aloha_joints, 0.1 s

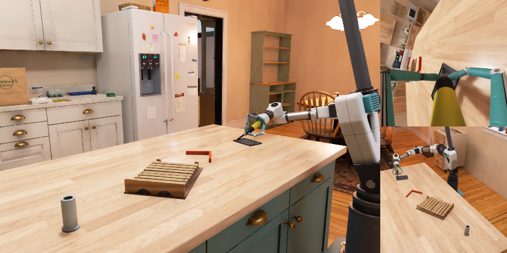R joints 82 58 -76 73 -37 57 -76, 745 -183 34, 26 84 -47, -28 -40 -87, 21, tips 0 -16 166, 15 9 166, -14 9 166. Torso joints 155. Base. Camera -238 1303 446, 68 -70 -20, -72 -69 -1
[1.423, 1.005, -1.335, 1.266, -0.648, 0.993, -1.331, 0.12, 0.000, -0.016, 0.166, 0.015, 0.009, 0.166, -0.014, 0.009, 0.166, 0.155, 0.000, 0.000, 0.000]

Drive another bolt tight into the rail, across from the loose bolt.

[1.440, 1.009, -1.355, 1.266, -0.652, 0.995, -1.238, 0.04, 0.000, 0.002, 0.154, -0.014, -0.005, 0.143, 0.013, -0.002, 0.149, 0.155, 0.000, 0.000, 0.000]
